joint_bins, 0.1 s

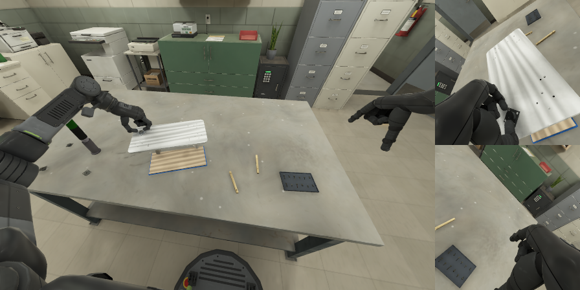R joints 79 72 -48 106 83 -83 16, 472 -360 1092, 1 0 -100, 97 26 1, 71, tips 15 -12 123, 15 105 124, 6 43 74, -10 40 66, -21 39 60. L joints 74 62 -59 67 109 -82 -63, 523 413 955, 0 0 -100, -43 90 0, 8, tips 18 -30 106, 18 -64 108, 7 -43 72, -10 -40 62, -22 -40 55. Torso joints 275. Base. Head 9 43. Camera 101 12 1366, 68 11 -72, 15 -99 -1

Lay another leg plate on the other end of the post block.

128 128 128 128 128 128 128 190 128 128 128 128 128 128 128 128 128 128 128 128 128 128 128 129 128 128 128 128 126 129 47 128 128 127 128 128 128 128 128 128 128 128 128 128 128 128 128 128 128 128 128 128
